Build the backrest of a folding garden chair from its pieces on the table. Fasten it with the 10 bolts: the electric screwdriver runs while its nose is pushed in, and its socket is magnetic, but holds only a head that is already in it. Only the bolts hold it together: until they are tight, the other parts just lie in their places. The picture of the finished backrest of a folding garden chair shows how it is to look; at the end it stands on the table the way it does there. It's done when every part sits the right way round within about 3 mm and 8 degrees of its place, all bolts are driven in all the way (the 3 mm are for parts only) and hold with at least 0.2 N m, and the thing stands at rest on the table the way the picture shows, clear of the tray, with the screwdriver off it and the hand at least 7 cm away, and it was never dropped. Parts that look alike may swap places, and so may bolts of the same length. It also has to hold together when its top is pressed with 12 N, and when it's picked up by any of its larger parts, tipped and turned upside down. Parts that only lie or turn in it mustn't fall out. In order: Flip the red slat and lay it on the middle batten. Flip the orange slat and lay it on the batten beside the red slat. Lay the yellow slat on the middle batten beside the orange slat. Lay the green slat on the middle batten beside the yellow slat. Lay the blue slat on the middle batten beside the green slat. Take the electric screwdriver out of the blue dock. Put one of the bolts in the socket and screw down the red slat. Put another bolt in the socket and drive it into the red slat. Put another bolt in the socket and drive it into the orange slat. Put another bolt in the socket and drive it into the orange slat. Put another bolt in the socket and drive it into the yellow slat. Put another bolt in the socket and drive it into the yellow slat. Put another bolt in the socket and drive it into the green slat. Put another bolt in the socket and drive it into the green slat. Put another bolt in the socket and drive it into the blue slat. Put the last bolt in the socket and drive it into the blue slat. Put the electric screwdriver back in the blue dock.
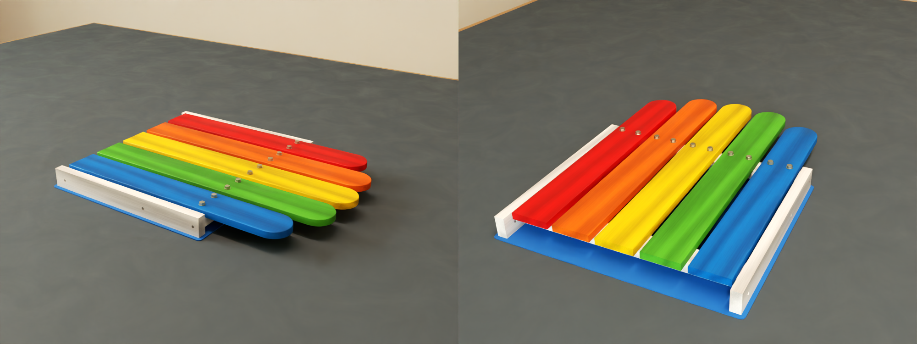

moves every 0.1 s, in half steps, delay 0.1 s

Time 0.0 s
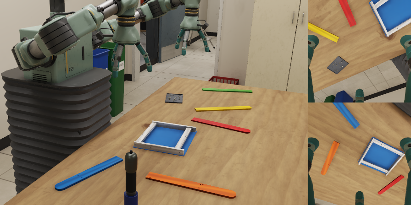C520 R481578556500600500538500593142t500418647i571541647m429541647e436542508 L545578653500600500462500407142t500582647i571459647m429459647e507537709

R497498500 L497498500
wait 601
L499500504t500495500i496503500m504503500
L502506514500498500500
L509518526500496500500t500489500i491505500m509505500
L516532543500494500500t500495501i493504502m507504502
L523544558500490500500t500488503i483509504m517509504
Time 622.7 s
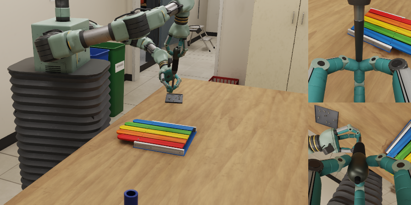C520 R531584658493597525463520410028t500476644i518510643m482511643e486544596 L529632670520549415421456457000t500506633i507495633m493496633e477587776

R497496498500500500500t499515493
Rt499515493
Rt499515493
Rt499515493 L497496498498500499500
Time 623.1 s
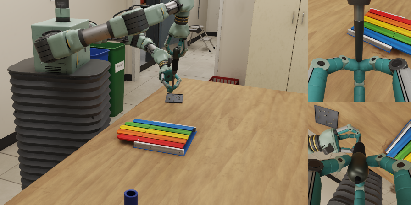C520 R531584658493597524463520409028t500476644i518510643m482511643e485541596 L528632670520549415421456457000t500506633i507495633m493496633e477588776

Rt499515493 L498498499494500498500t500495497m507504495
Rt499515493 L497498498490500497500t500496497i495505495m506504496
Rt499515493 L497498498485500497500t500497498i495504496m505503497
Rt499515493 L496498495483500496500i496504496m504503497
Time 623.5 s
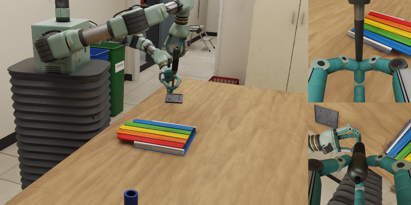C520 R531584658493597524463520409028t500476644i518510643m482511643e485541596 L528632670520544412421455459000t500506633i507495633m493496633e475591777

Rt499515493 L498500496482500494500
Rt499515493 L498498496483500496500t500498498
Rt499515493 L497498498488500496500i497503497
Rt499515493 L497502498492500497500t500498499m503502498
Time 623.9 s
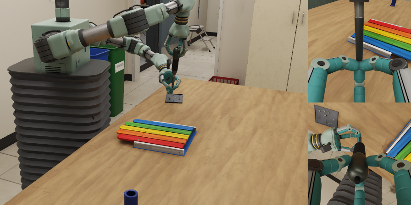C520 R531584658493597524463520409028t500476644i518510643m482511643e485542596 L529633670521534408420453464000t500507633i507496633m493496633e472599777

Rt499515493 L496508499
Rt499515493 L496516502500500500500
Rt499515493 L495524507503500502500
Rt499515493 L494528508506500502500
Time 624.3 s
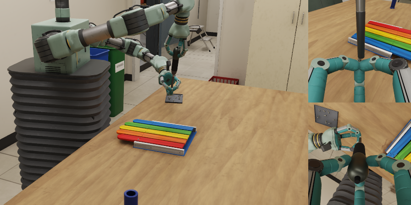C520 R531585658493597524463520409028t500475644i518510643m482511643e485542596 L528635670521533408419453464000t500507633i507496633m493496633e470602777

L494528508
L497520505504500501500
L496510502
hold
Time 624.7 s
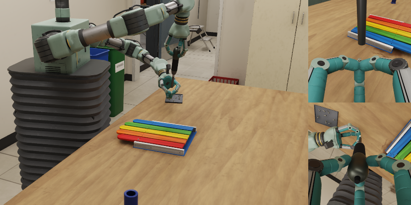C520 R531584658493597524463520409028t500475644i518510643m482511643e485542596 L528640672521536409420453463000t500507633i507496633m493496633e470603777

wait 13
Ri485492493
Rm516488490
Rt499515493
Rt499515493
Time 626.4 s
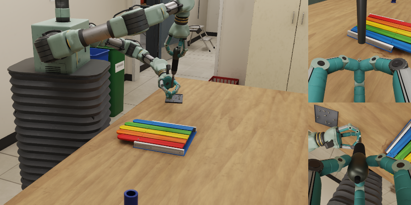C520 R531584658493597524463520409028t500475644i518510643m482511643e485542596 L528640672521536409420453463000t500507633i507496633m493496633e470603777

Rt499515493
Rt499515493i485492492
Rt499515493
Rt499514493
Rt499514493
Rt499515493
Rt499515493
Rt499515493
Rt499515493
Rt499515493
Rt499515493
Rt499515493
Rt499515494
Rt499515494
Rt499515494
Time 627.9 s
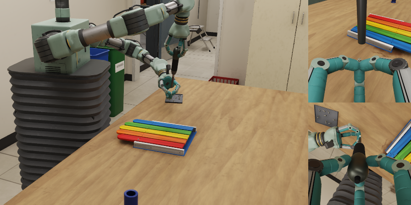C520 R531584658493597524463520409028t500475644i518510643m482510643e485542596 L528640672521536409420453463000t500507633i507496633m493496633e470603777

Rt499515493
Rt499515493
Rt499515493
Rt499515493
Rt499515493
Rt499515493 L497496498t500497498i495503496m505503496
Rt499515493 L498492496506500502500t500496497i494504495
Rt499515493 L496486495511500505500
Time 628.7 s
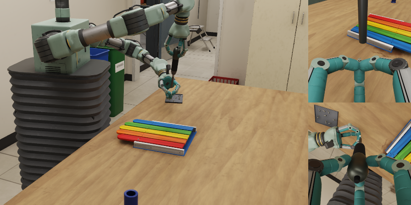C520 R531584658493597524463520409028t500475645i518510643m482510643e485542596 L528640672521537409420453463000t500507633i507496633m493496633e470603777

Rt499515493i485491492 L495480494517500507500t500496498m506504496e533436494
R495496497t499515493 L493476493520498509500
Rt499515493 L495474494525498510500
Rt499515493 L495474494523498509500
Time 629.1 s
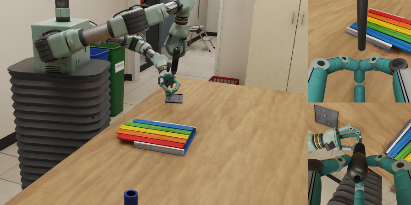C520 R531584658493597524463520409028t500475645i518510643m482510643e485541596 L527637671519548414423453457000t500507633i507496633m494496633e476590776

Rt499515493i485492492 L495474494519500508500
Rt499515493 L496476492513500506500
Rt499515493 L497480493508500503500
Rt499515493 L498484496
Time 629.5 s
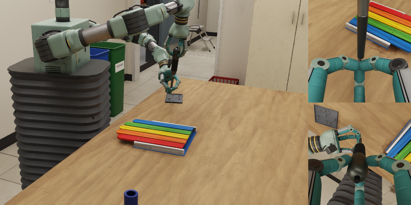C520 R531585658493597524463520409028t500475645i518510643m482510643e485542596 L527633670517556419425454452000t500507633i507496633m494496633e479581775

Rt499515493 L497488498
Rt499515493
Rt499515493
Rt499515493
Rt499515493
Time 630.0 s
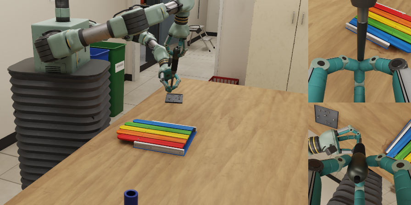C520 R531584658493597524463520409028t500475645i518510643m482510643e485541596 L527633670517557419425455452000t500507633i507496633m494496634e479580775

Rt499515493
Rt499515493
Rt499515493
Rt499515493
Rt499515493
Rt499515493
Rt499515493
R497498498t499515493
R496498495t499515493
R499500492t499515493
R498500489t499515493
R498500489t499515493
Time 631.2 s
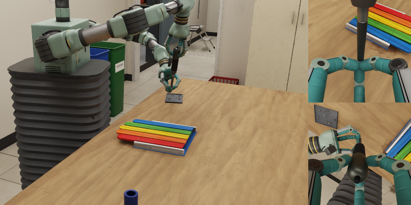C520 R531584658493597524463520409028t500475644i518510643m482511643e485542595 L527633670517557419425455452000t500506633i507495633m494496634e479580775

R497500490499506502500t499515493
R497500493499520504500t499515493
R495498497497534508500t499515493i485491492
R494496501497544510500t499515493
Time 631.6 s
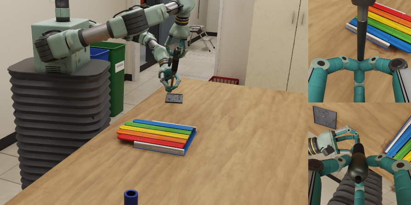C520 R531585656493597525456519412028t500476644i518510643m482511643e485542594 L527633670517557419425455452000t500506633i507495633m494496634e480580774

R492496504496546509500t499515493
R494494505496546509500t499515493
R494496505496544509500t499515493
R495496504497544510500t499515493
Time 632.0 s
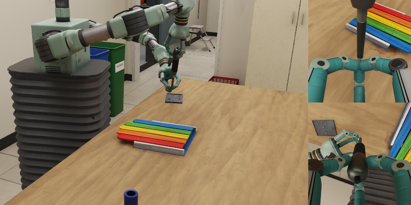C520 R531585657493597524435514425028t500475644i518510643m482511643e485542595 L527632670517556419425455452000t500507633i507496633m494496634e479580775

R493498503499544509500t499515493
R494498501499546509500t499515493
R496498499497546508500t499515493
R496498499496546509500t499515493
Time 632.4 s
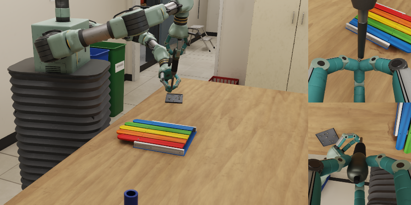C520 R531585658494597524414508449028t500475644i518510643m482511643e485542595 L527632670517557419425455452000t500507633i507496633m494496634e479580775

R496498499497544510500t499515493
R496498502497544510500t499515493
R497498500497544510500t499515493
R496498499496544509500t499515493 L497498498
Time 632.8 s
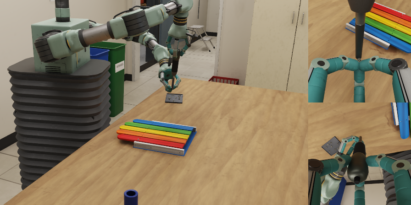C520 R531585658495597523403501475028t500475644i518510643m482511643e485542595 L527632670517556419425455452000t500507633i507496633m494496634e479580775

R497498498497538508500t499515493
Rt499515493
Rt499515493
Rt499515493
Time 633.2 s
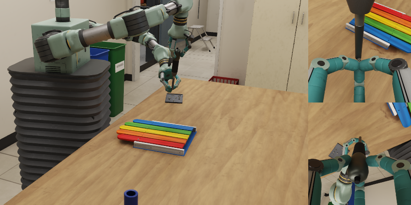C520 R531586658495597522400496495028t500475644i518510643m482511643e485543596 L527632670517557419425455452000t500507633i507496633m494496634e479580775

Rt499515493
Rt499515493
Rt499515493e493478507
Rt499515493
Rt499515493
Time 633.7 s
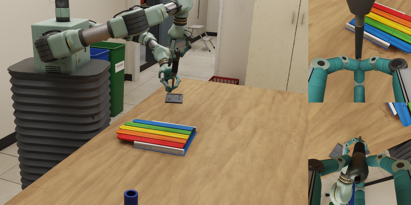C520 R531586658495597522400496494028t500475644i518510643m482511643e484540596 L527633670517557419425455452000t500507633i507496633m494496634e479580775

Rt499515493
Rt499515493
R497496498t499515493 L497498498496500499500
Rt499515493 L498498496492500497500
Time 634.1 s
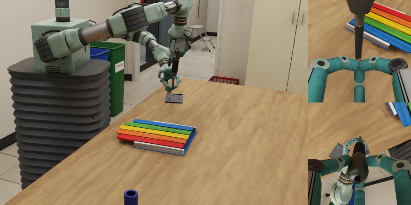C520 R531586658495597522400496494028t500475644i518510643m482511643e484539596 L527632670517556419425454453000t500507633i507496633m494496634e479581775

Rt499515493 L497498498487500498500t500497498m505503496
Rt499515493 L498498496483500496500i495504495m504503496
Rt499515493 L497498498481498496500t500498499i495504496m504503497
Rt499515493 L498500496482498494500i496503496
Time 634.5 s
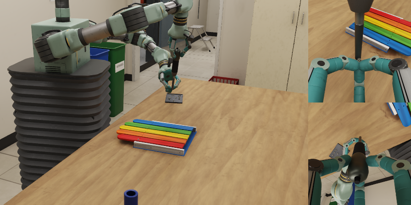C520 R531586659495597522400496494028t500475644i518510643m482511643e484540596 L527633670518548414424452457000t500507633i507496633m494496633e477587776

Rt499515493 L498500496486498495500m503502497
Rt499515493 L497500498491500496500i496503497
Rt499515493 L496504499
Rt499515493 L494510501
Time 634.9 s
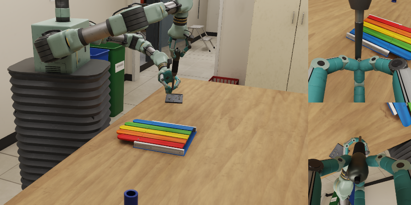C520 R531586659495597522400496494028t500475644i518510643m482511643e484540596 L527633670520541411423450460000t500507633i507496633m494496633e474592777

Rt499515493 L495522504502500501500m503502498
Rt499515493 L494528505503500502500t500499499i497502497
Rt499515493 L493528507506500502500
Rt499515493 L493522507
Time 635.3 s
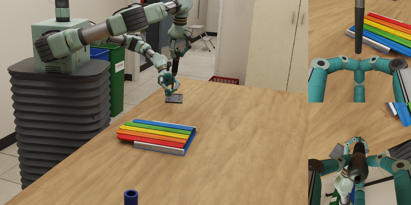C520 R531586659495597522400496494028t500475644i518510643m482511643e484540596 L527638671519543412423450459000t500507633i507496633m494496633e474595777

Rt499515493 L497512505
Rt499515493
Rt499515493
Rt499515493
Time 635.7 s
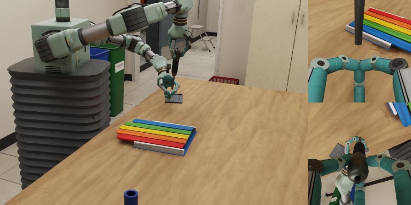C520 R531586659495597522400496494028t500475644i518510643m482511643e484540596 L527640672519544412423451459000t500507633i507496633m494496633e473595777

Rt499515493
Rt499515493
Rt499515493
Rt499515493
Rt499515493
Rt499515493
Rt499515493
Rt499515493
Rt499515493
Rt499515493
Rt499515493
Rt499515493
Rt499515493
Rt499515493
Rt499515493
Rt499514493
Rt499514493
Rt499515493
Rt499515493
Rt499515493
Rt499515493
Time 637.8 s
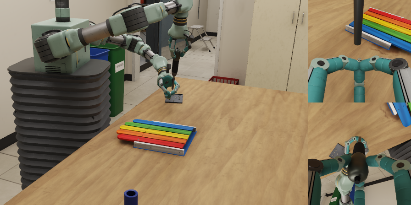C520 R531586659495597522400496494028t500475644i518510643m482510643e484540596 L527640672519544412423451459000t500507633i507496633m494496633e473595777

Rt499515493
Rt499515493
Rt499515493
Rt499515493
Rt499515493
Rt499515493m517488489
Rt499515493
Rt499515493
Rt499515493
Rt499515493
Rt499515493
Rt499515493
Rt499515493
Rt499515493 L498496496503500500500t500497498i495503496m504503496
Rt499515493 L500492493506500499500t500496498i494504495m505504495
Rt499514493 L503486490511502495500
Rt499514493 L505482486515504493500m505504496
Rt499515494 L508476486516504492500
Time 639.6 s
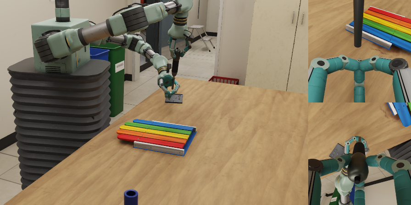C520 R531586659495597522400496494028t500475644i518510643m482510643e484540596 L527639671519547414423453457000t500507633i507496633m494496633e476591776

Rt499515494 L506476485515504493500
Rt499514494 L504476488511502495500
Rt499515493 L500480493
Rt499515493 L498484496
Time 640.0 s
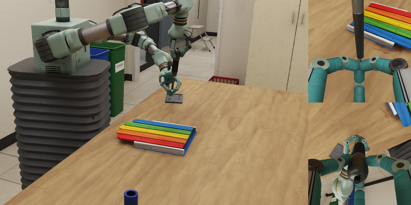C520 R531586658495597522400496494028t500475644i518510643m482510643e484540596 L529636669519553417420460455000t500507633i507496633m494496633e479585774

Rt499515493 L497488498
Rt499515493 L497492498501500498500
Rt499515493 L500492497
Rt499515493
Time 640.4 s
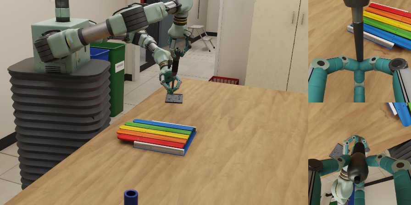C520 R531586659495597522400496494028t500475644i518510643m482510643e484539596 L529634669520554418420460455000t500507633i507495633m494496633e480584774

hold
Rt499514494
Rt499514494
Rt499514494
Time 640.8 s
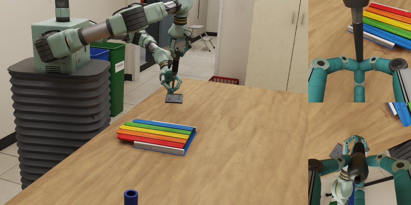C520 R531585659495597522400496494028t500475644i518510643m482510643e484539596 L529634669520554418420461455000t500506633i507495633m493496633e480584774

Rt499514494
Rt499514494
Rt499514494
Rt499514494
R495498497t499514494
R497498493t499514494
R497498490t499514494
R498500489t499514494
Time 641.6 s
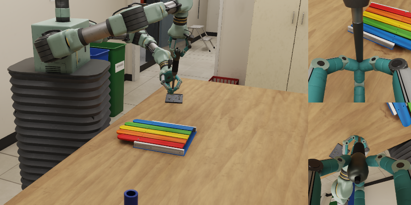C520 R531585658495597522400496494028t500475644i518510643m482510643e484539595 L529634669520554418420461455000t500506633i507495633m493496633e480584774

R498500489t499514494
R497498490501492498500t499514494
R497498493502478497500t499515494
R496498495503464492500t499515494
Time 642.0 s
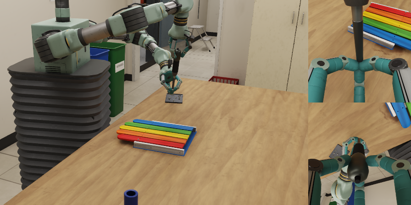C520 R531586656495597523400497492028t500475644i518510643m482510643e484540594 L529634669520554418420461455000t500506633i507495633m493496633e480584774

R496498499504458491500t499515494
R496496502503454490500t499515494
R495496504503454492500t499515494
R496496502501454491500t499515494
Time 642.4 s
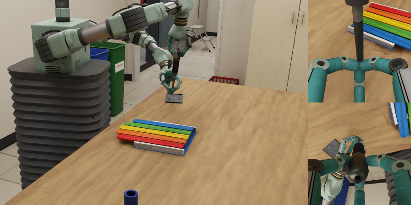C520 R531586657495597523406503466028t500475644i518510643m482510643e484539595 L529634669520554418420461455000t500506633i507495633m493496633e480584774

R496498502503456492500t499515494
R496498499504456491500t499515494
R497498498504456491500t499515494
R498496496504454491500t499515493 L495498497
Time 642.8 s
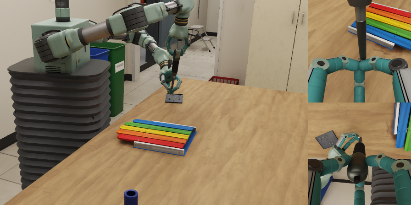C520 R531586657493597523419508442028t500475645i518510643m482510643e484539595 L529634669520553418420461455000t500506633i507495633m494496633e480584774

R498494496504454491500t499515493
R497496498503454492500t499515493m516489490
R497498498503456490500t499515493
R497498498503456490500t499515493
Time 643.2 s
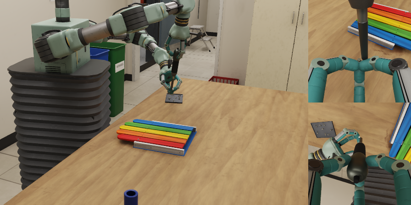C520 R531586657492597523439513422028t500475645i518510643m482510643e484539596 L529634669520553418420461455000t500506633i507495633m494496633e480584774

R497498498504456491500t499515493
R497498498502464494500t499515493 L497498498
R497498498502478497500t499515493
Rt499515493
